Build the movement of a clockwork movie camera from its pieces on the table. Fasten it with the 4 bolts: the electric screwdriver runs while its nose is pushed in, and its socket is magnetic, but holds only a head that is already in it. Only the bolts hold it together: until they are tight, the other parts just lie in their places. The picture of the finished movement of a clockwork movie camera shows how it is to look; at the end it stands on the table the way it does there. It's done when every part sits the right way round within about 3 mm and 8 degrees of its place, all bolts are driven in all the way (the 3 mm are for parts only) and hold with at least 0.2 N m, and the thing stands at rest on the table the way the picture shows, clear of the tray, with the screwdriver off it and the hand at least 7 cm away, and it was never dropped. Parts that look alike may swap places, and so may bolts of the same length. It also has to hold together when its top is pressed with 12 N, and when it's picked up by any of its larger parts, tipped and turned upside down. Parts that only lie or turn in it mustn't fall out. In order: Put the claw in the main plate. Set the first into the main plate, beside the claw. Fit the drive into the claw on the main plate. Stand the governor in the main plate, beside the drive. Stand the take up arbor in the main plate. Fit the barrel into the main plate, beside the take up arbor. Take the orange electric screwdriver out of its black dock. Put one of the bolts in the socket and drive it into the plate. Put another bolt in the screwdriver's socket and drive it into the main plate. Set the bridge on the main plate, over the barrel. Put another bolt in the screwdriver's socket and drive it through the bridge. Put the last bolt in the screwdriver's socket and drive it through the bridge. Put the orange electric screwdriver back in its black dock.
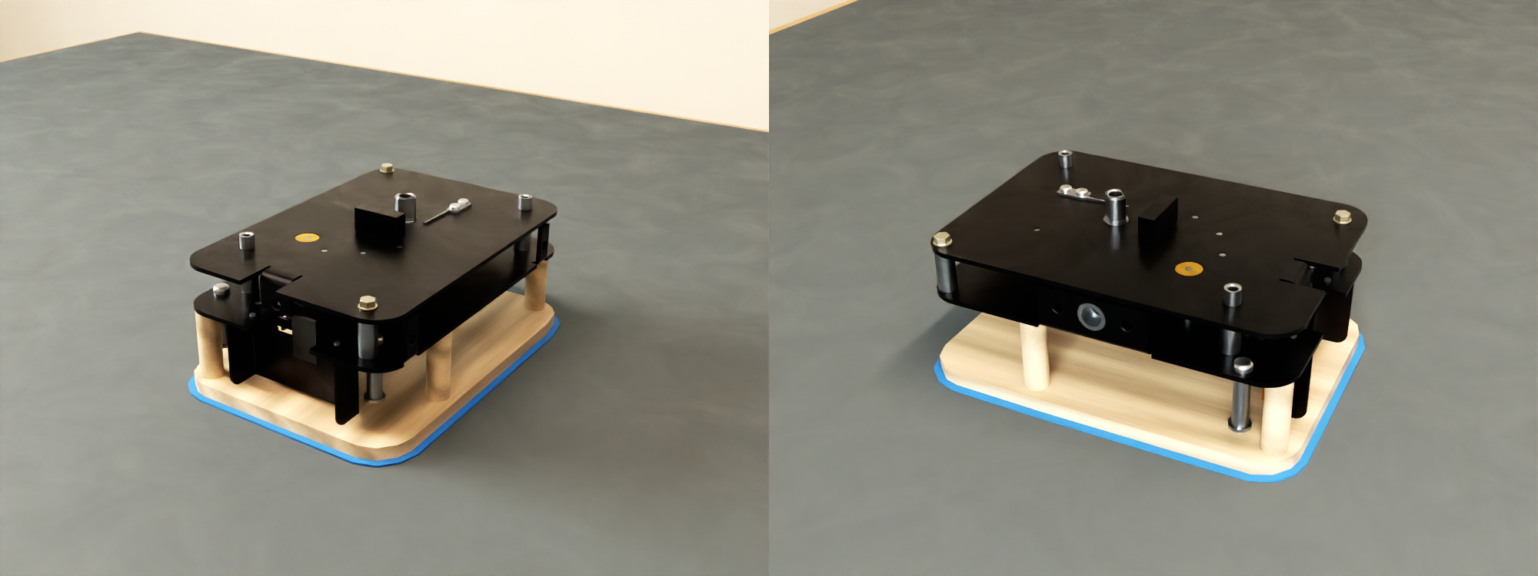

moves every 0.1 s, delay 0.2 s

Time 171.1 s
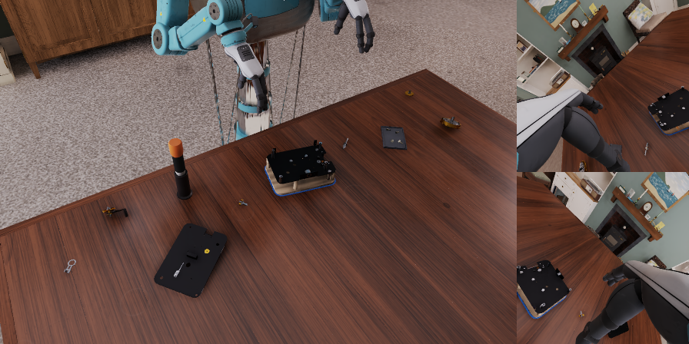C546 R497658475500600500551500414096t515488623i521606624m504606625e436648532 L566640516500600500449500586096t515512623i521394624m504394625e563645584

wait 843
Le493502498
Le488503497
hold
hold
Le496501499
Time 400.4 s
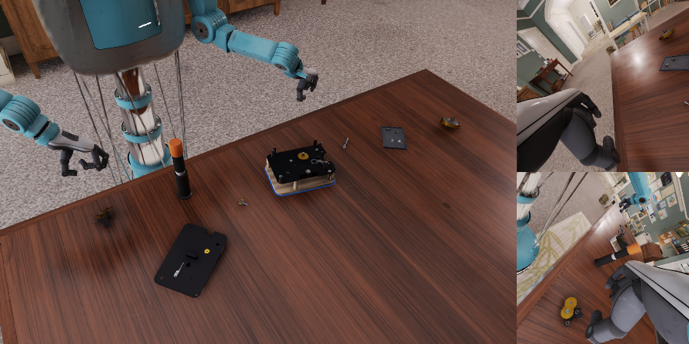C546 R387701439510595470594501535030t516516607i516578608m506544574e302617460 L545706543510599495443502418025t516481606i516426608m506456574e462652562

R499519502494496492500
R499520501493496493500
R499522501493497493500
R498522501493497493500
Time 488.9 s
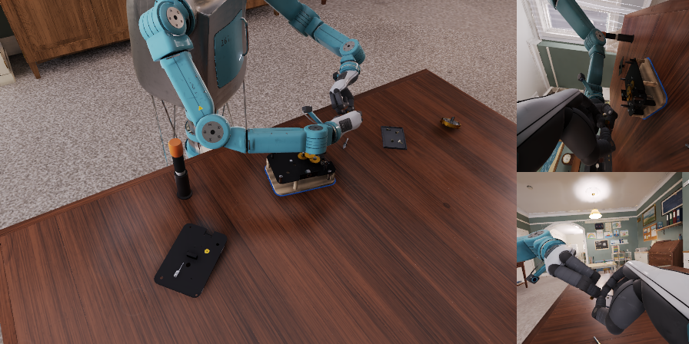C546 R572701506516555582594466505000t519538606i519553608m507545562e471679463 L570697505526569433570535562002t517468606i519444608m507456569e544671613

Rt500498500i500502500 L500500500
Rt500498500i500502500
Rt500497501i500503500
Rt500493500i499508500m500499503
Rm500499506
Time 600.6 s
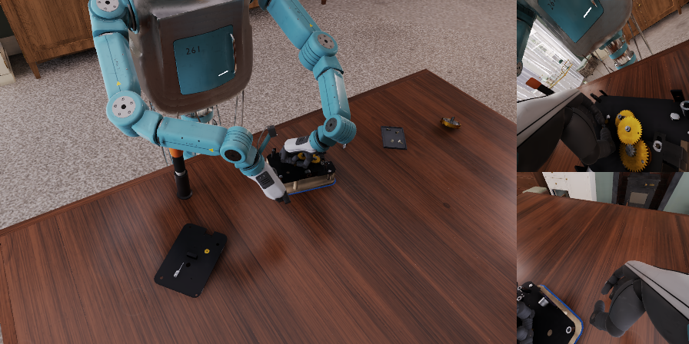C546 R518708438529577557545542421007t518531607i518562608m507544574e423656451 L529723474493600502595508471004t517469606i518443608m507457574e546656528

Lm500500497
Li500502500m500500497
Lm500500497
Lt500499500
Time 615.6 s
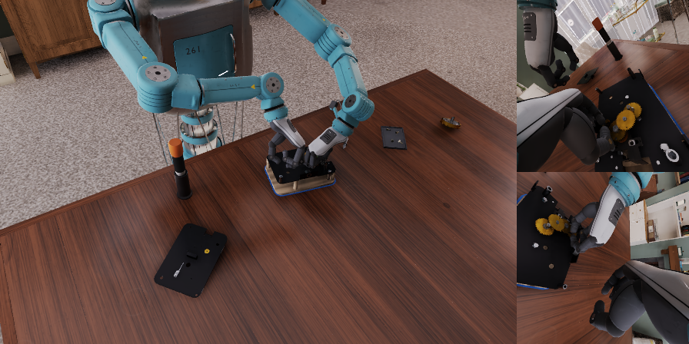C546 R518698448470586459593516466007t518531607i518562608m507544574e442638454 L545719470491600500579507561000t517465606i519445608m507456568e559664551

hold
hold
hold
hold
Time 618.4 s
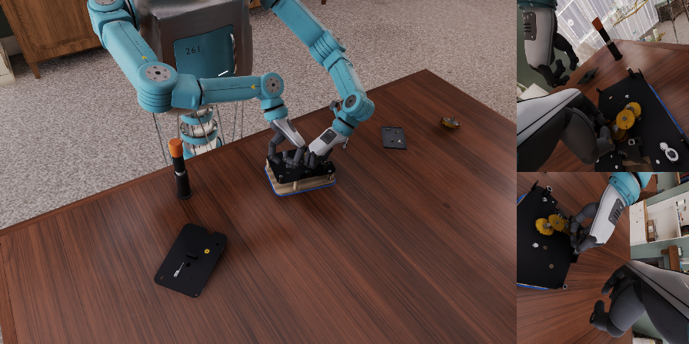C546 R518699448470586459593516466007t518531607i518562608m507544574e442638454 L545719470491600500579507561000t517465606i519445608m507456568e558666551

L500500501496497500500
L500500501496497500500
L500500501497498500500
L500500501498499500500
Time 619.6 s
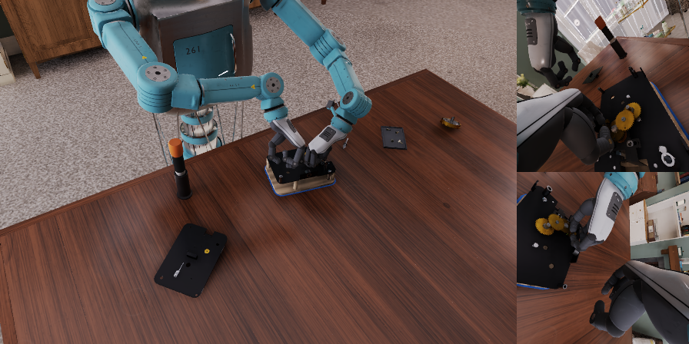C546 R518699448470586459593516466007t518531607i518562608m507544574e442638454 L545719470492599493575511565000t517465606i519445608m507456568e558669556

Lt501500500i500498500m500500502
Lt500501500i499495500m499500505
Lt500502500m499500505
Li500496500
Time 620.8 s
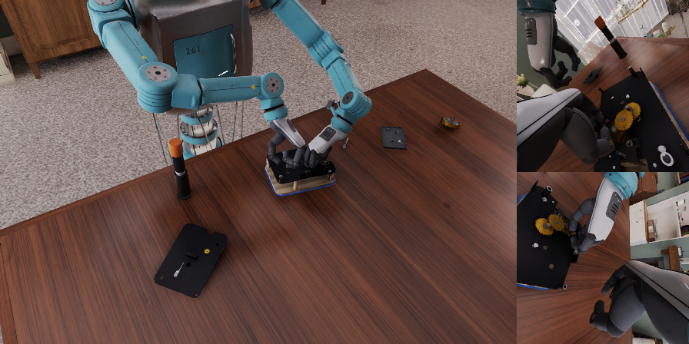C546 R518699448470586459593516466007t518531607i518562608m507544574e442638454 L545719470492599493575511565004t518467606i518439608m506457574e557669556

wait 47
L500500500500502500500
L500500500500504500500t500503500i500497500
L500500500500505500500
L500500500500505500500t500503500
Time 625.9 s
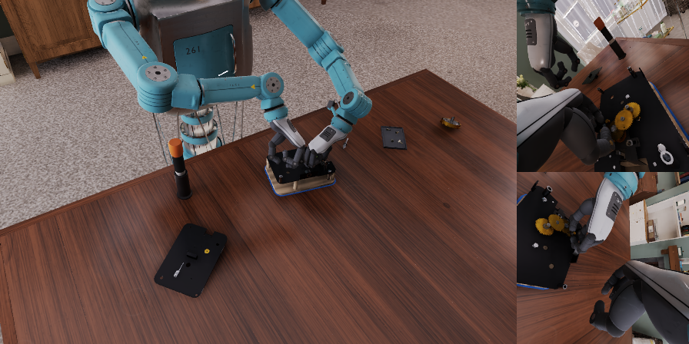C546 R518699448470586459593516466007t518531607i518562608m507544574e442638454 L545719470491599493577511563004t518467606i518439608m506457574e557669555

hold
hold
hold
hold
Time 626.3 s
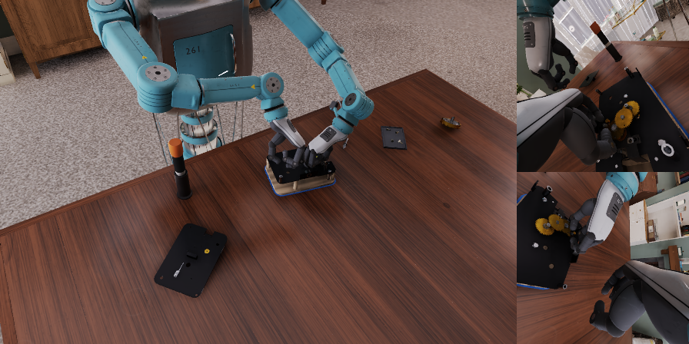C546 R518699448470586459593516466007t518531607i518562608m507544574e442638454 L545719470491599493580511559008t518470606i518436608m506457574e557669554

Le497503499
Lt500501500
hold
hold
hold
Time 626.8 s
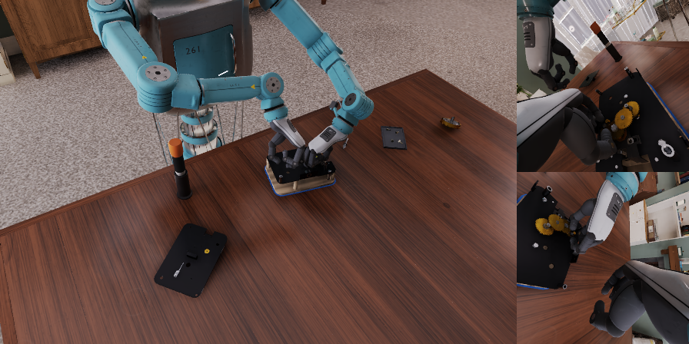C546 R518699448470586459593516466007t518531607i518562608m507544574e442638454 L545719470491599493580511559009t518470606i518436608m506457574e556669554

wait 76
L500498500
L500494500
L500488500
L500485500
L500482500
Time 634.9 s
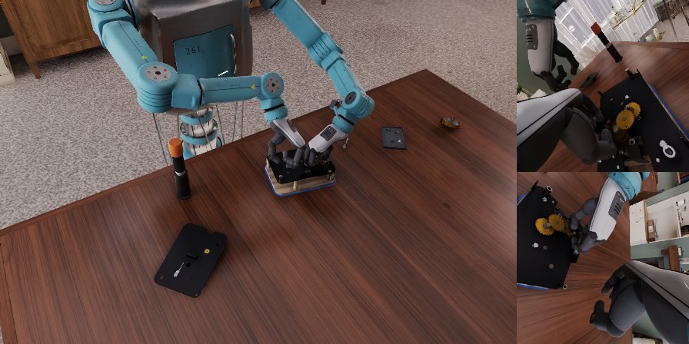C546 R518699448470586459593516466007t518531607i518562608m507544574e442638454 L545716470491599493580511559009t518470606i518436608m506457574e557669554

L500479500
L500482500
L500488500
L500493500
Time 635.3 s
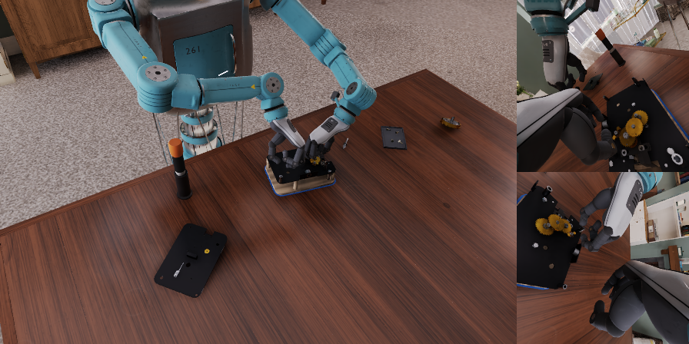C546 R518698448470586459593516466007t518531607i518562608m507544574e442638454 L545708470491599493580511559009t518470606i518436608m506457574e559666554

hold
hold
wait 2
Le495506498
hold
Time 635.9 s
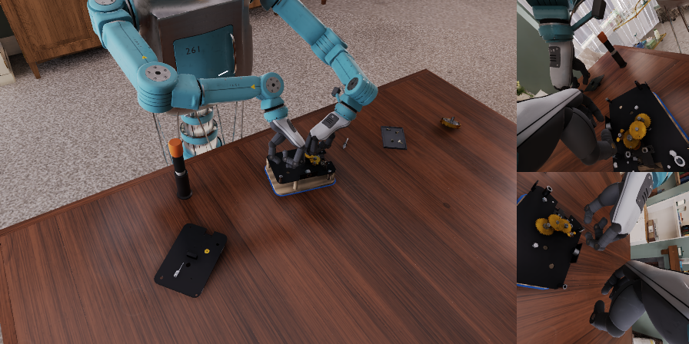C546 R518699448470586459593516466007t518531607i518562608m507544574e442638454 L545706470491599493580511559009t518470606i518436608m506457574e559666554

hold
hold
hold
hold
hold
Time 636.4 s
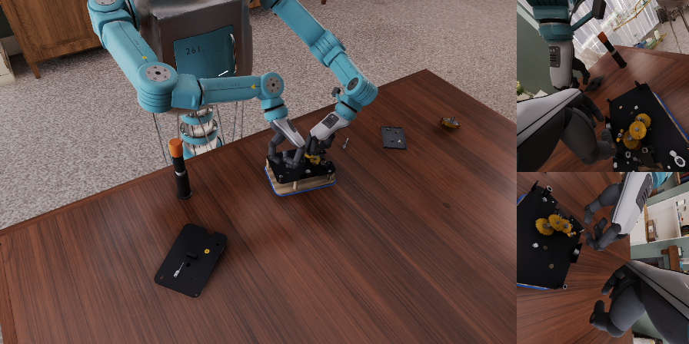C546 R518699448470586459593516466007t518531607i518562608m507544574e442638454 L545707470491599493580511559009t518470606i518436608m506457574e558667554

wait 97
Lt500498500i500502500
L502500502500497500500t500499500
L504501504500494500500t500495498i500505498m500500498
L506502508500489500500t501492497i501508496m500500497
L508503511501485500500t501491497m500500497
L510504512501484500500t500501502i500498502m500500502
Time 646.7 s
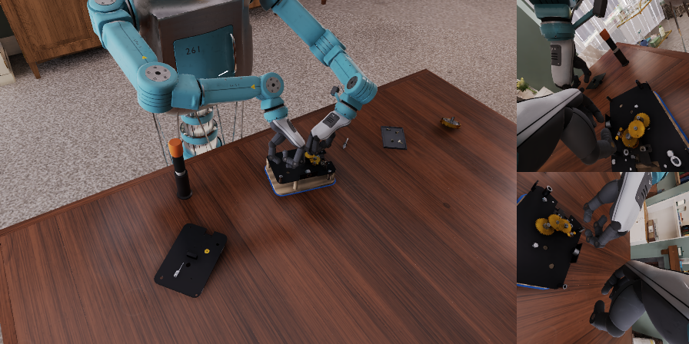C546 R518699448470586459593516466007t518531607i518562608m507544574e442638454 L546707472492599493574511566003t518466605i518441606m506457573e559669558

L510505513501483500500i499495503m500500502
L510504513501483500500
L510504513501483500500m500500501
L510504513501483501500
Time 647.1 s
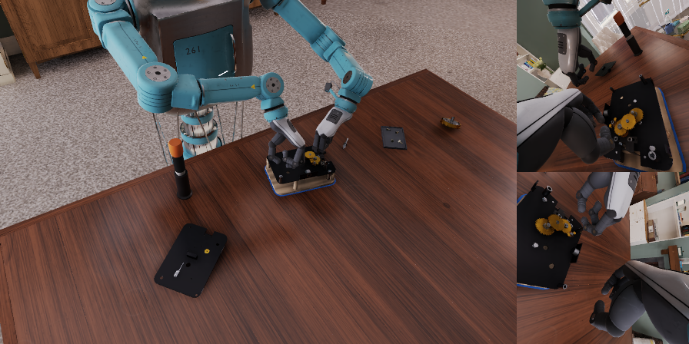C546 R518699448470586459593516466007t518531607i518562608m507544574e442638454 L551709477494600493555510583003t518466606i518439608m506457574e560671569

L510504514501483501500t500501500
L510504513501482500500
L510504512501482500500
L510504512501483500500
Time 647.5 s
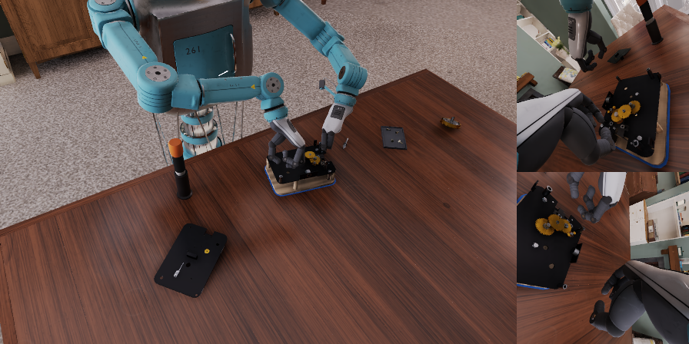C546 R518699448470586459593516466007t518531607i518562608m507544574e442638454 L555710483495600493531508595005t518467607i518439608m506457574e561671579

L509503513501483500500
L509504513501483500500
L509504513501483500500
L510504513501483500500
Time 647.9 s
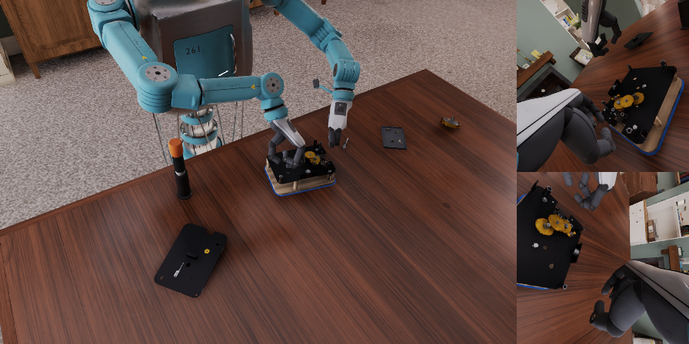C546 R518699448470586459593516466007t518531607i518562608m507544574e442638454 L560712488496600493506507600005t518468607i518439608m506457574e560672587

L510504513501482500500
L509505513501482500500
L509504512501483500500
L510504512501483500500
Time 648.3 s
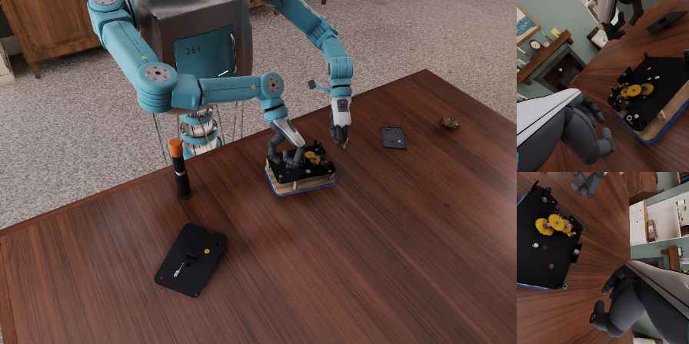C546 R518699448470586459593516466007t518531607i518562608m507544574e442638454 L564714494498600494479506598005t518468607i518439608m506457574e557674593

L510504512502483500500
L509504512502483500500
L509505512501483500500
L510505512501483500500
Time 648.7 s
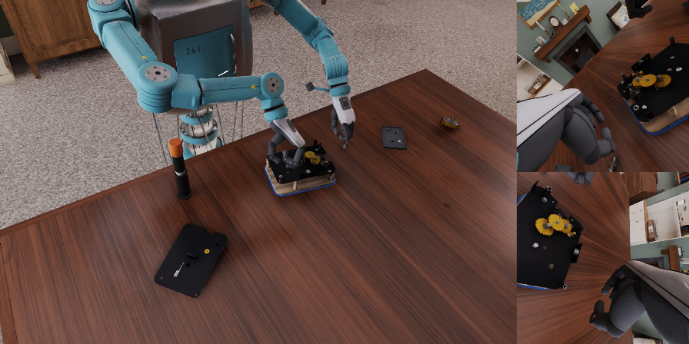C546 R518699448470586459593516466007t518531607i518562608m507544574e442638454 L568716500499600495455504589005t518468607i518439608m506457574e554676596

L510504513501483499500
L510504513502482499500
L510503513502482500500
L510504513501483500500
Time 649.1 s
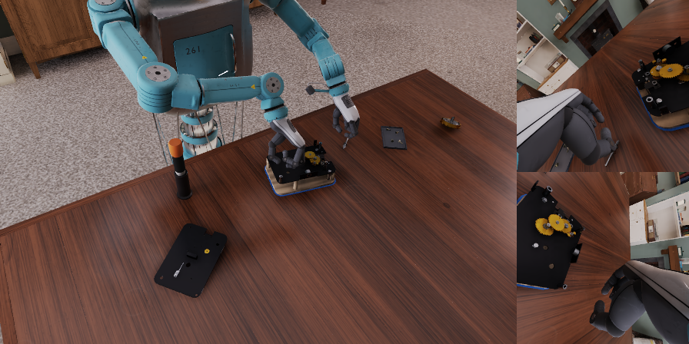C546 R518699448470586459593516466007t518531607i518562608m507544574e442638454 L573717505500600497433503574005t518468607i518439608m506457574e550679598

L510504513501483500500
L509504512501483500500
L508505511502485500500
L506504508501488500500
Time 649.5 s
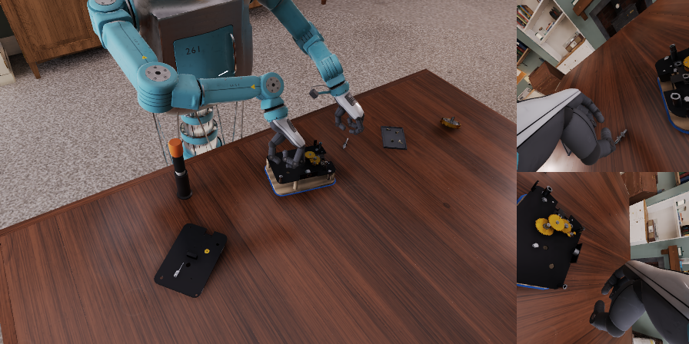C546 R518699448470586459593516466007t518531607i518562608m507544574e442638454 L577719511500600498416501554005t518468607i518439608m506457574e547682598

L504502505501492500500
L502501503501496500500
hold
hold
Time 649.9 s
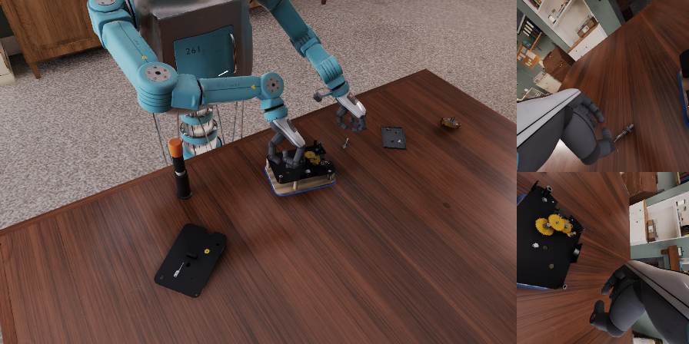C546 R518699448470586459593516466007t518531607i518562608m507544574e442638454 L579720514500600500410500543005t518468607i518439608m506457574e545684596

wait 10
L500501500
L500506500
L500512500
L500517500
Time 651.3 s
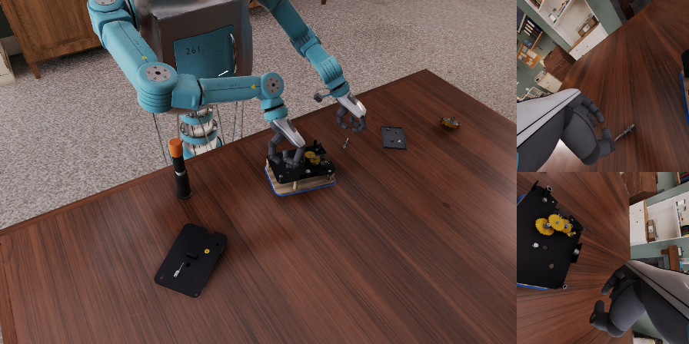C546 R518699448470586459593516466007t518531607i518562608m507544574e442638454 L579721514500600500410500543005t518468607i518439608m506457574e545684596

L500519500500499500500
L500518500
L500516500
L500514500
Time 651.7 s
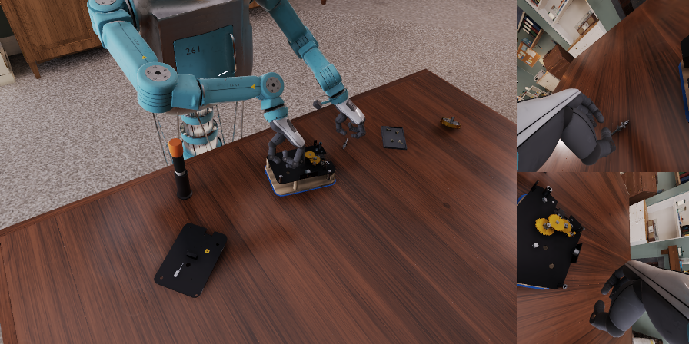C546 R518699448470586459593516466007t518531607i518562608m507544574e442638454 L579729514500600500409500542005t518468607i518439608m506457574e542685596

L499512500
L499509500
L500506500
L500503500
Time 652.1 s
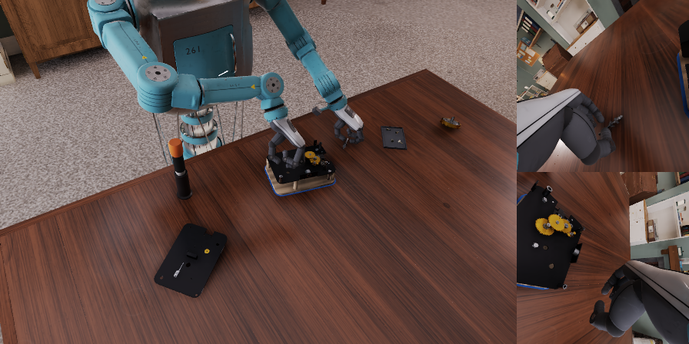C546 R518699448470586459593516466007t518531607i518562608m507544574e442638454 L579734514500600500409500542005t518468607i518439608m506457574e541686596

L500501500
hold
hold
Le487508497
hold
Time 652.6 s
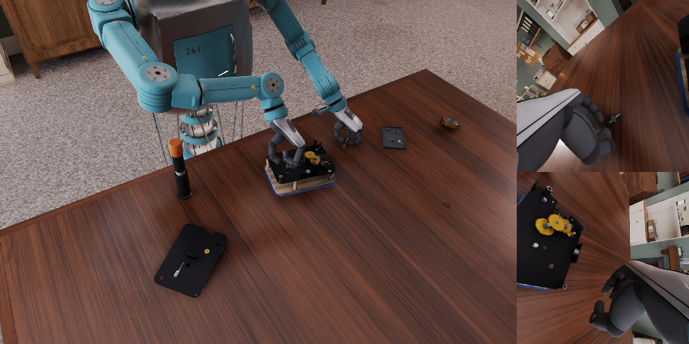C546 R518699448470586459593516466007t518531607i518562608m507544574e442638454 L579735514500600500409500542005t518468607i518439608m506457574e540687596

hold
hold
hold
hold
hold
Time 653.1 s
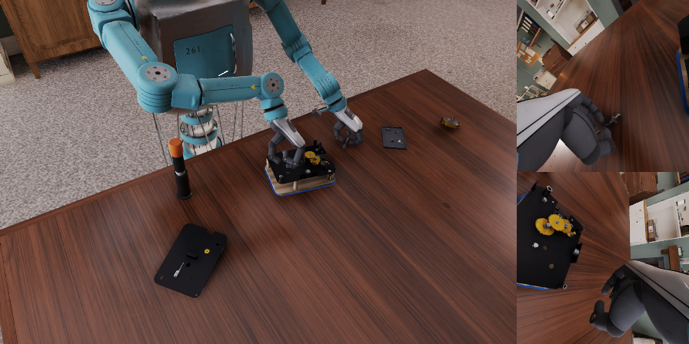C546 R518699448470586459593516466007t518531607i518562608m507544574e442638454 L579735514500600500409500542005t518468607i518439608m506457574e537689595

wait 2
Lt500497500i500503500
Lt500495500i501505500
hold
Li501505500
Li500505500
Lt500499500i500505500
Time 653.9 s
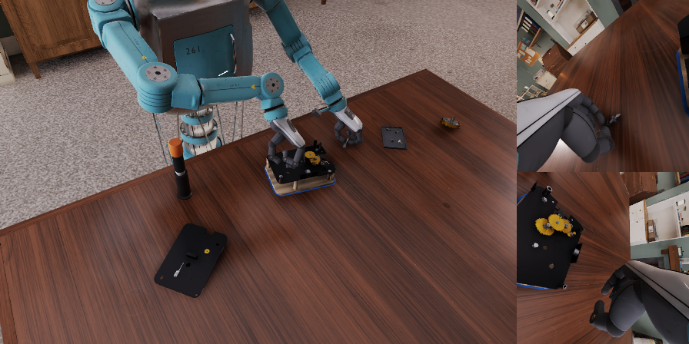C546 R518699448470586459593516466007t518531607i518562608m507544574e442638454 L579735514500600500409500542000t518463607i519443608m506457574e537689595

Lt500498500i500504500
Lt500497500i500499500
Lt500499499i500502499
Lt500498497i501504497m500500497
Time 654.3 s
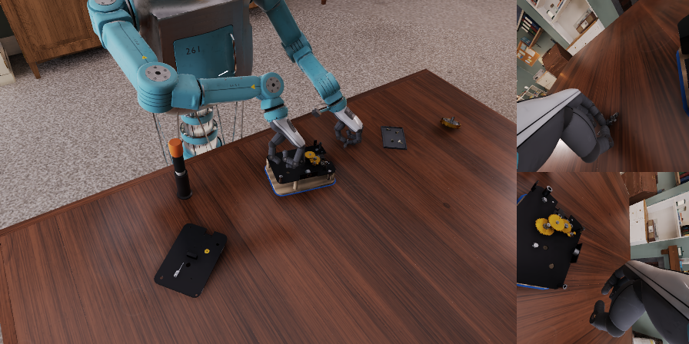C546 R518699448470586459593516466007t518531607i518562608m507544574e442638454 L579735514500600500409500542000t518463607i519447609m506457574e537689595

Lt500499498
Lt500497498m500500497
Lm500500497
Lm500500497
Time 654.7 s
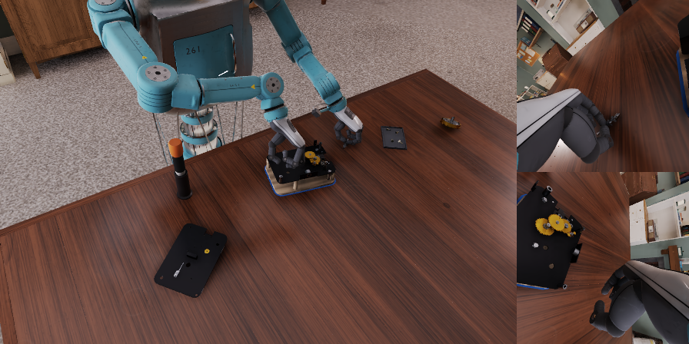C546 R518699448470586459593516466007t518531607i518562608m507544574e442638454 L579735514500600500409500542000t518463606i519447608m506457572e537689595

Lm500500497
Lm500500497
Lm500500497
Lm500499498
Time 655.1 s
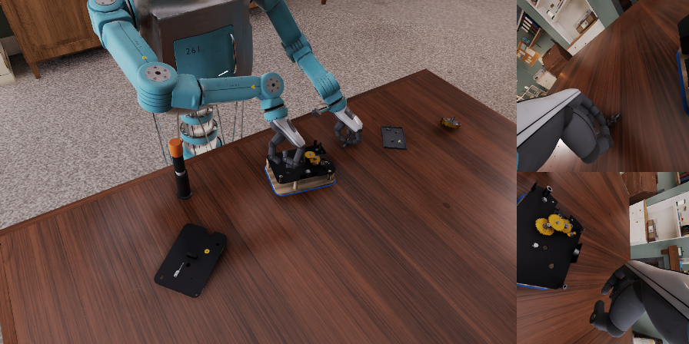C546 R518699448470586459593516466007t518531607i518562608m507544574e442638454 L579735514500600500409500542000t518462606i519447608m506457568e537689595

Lm500499498
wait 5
Lt501497499
hold
hold
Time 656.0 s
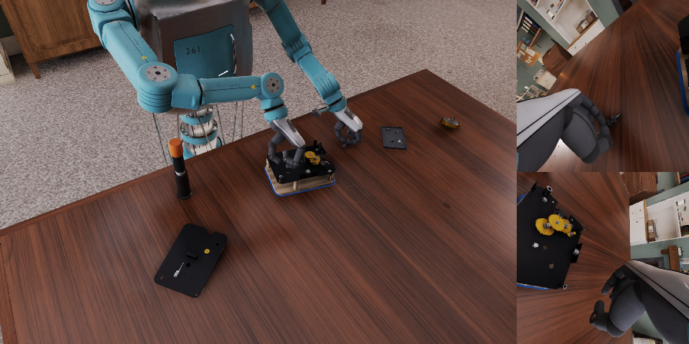C546 R518699448470586459593516466007t518531607i518562608m507544574e442638454 L579735514500600500409500542000t518462606i519447608m506456565e537689595

hold
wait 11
Rt500496505i499505507m499500505
Rt500485515i498519516m499503522
Rt502468517i503534516m498525543
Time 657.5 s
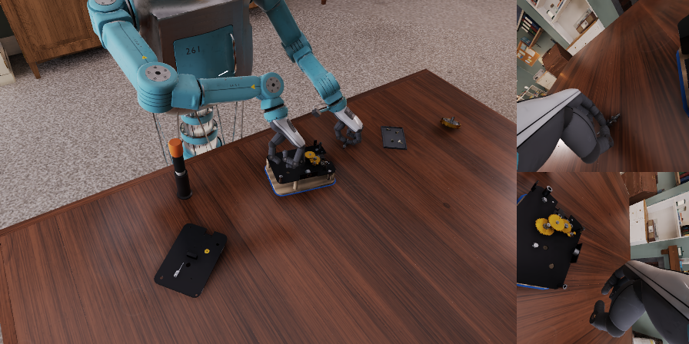C546 R518699448470586459593516466008t518531607i518563610m506543575e442638454 L579735514500600500409500542000t518462606i519447608m506456565e537689595

Rt499465512i505536509m500557545
Rt499472504i506522502m500559529
Rt497485498i504508499m502539509
Rt498493498i503503499m502517499
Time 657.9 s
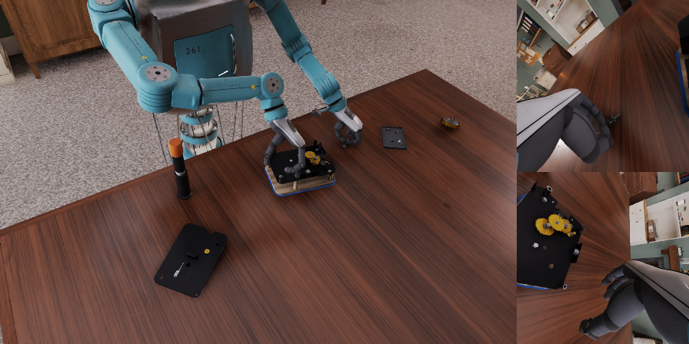C546 R518699448470586459593516466086t517495625i521602625m505589626e442638454 L579735514500600500409500542000t518462606i519447608m506456565e537689595

hold
hold
Rm500501500
hold
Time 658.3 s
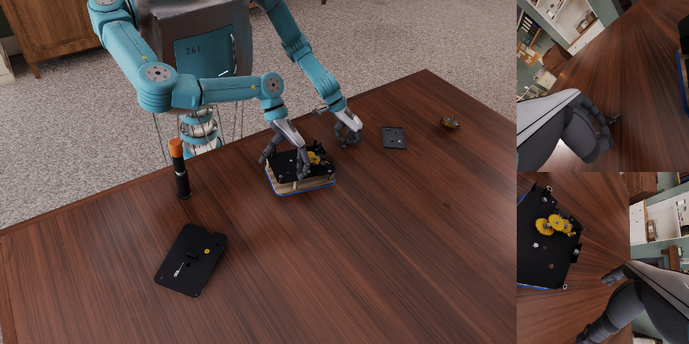C546 R518699448470586459593516466096t515488623i524601626m507606625e442638454 L579735514500600500409500542000t518462606i519447608m506456565e537689595

hold
Rt500506501i500502499m500498500
R497498501502501499500t500513502i500496500m500492500 L500494500
R494495502504502498500t500517501i500491499m500488500 L500487500
R490492503508503497500t500514501i500494499m500488500 L497480498499501501500
R487490503512504496500t500512500m500488500 L492477495497502503500
R485489504514504496500t500512500i500495499m500488500 L483475489495504508500
